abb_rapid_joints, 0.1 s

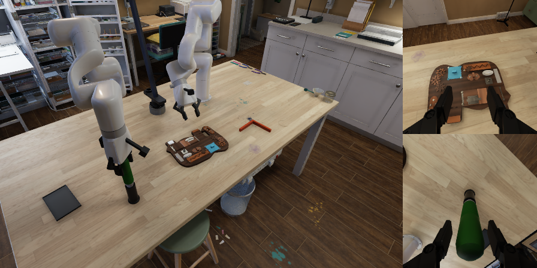R joints -3 -3 -12 123 0 59 -50, 495 -446 213, 1 1 -100, 58 -82 0, 62. L joints 37 -9 20 147 -86 30 120, 360 -21 173, 74 -17 -65, -22 -97 0, 60. Camera 1099 -630 826, -57 53 -63, 66 75 2
T_ROB_R: MoveAbsJ [-2.7,-3.2,-12.3,123.2,-0.1,59.4,-50.2], vmax, fine, tool0;
T_ROB_R: g_MoveTo 61.8;
T_ROB_L: MoveAbsJ [37.4,-9.1,20.0,146.9,-85.7,29.8,119.6], vmax, fine, tool0;
T_ROB_L: g_MoveTo 59.9;

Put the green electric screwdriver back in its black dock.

T_ROB_R: MoveAbsJ [-2.7,-4.8,-12.1,119.0,-0.4,65.2,-50.0], vmax, fine, tool0;
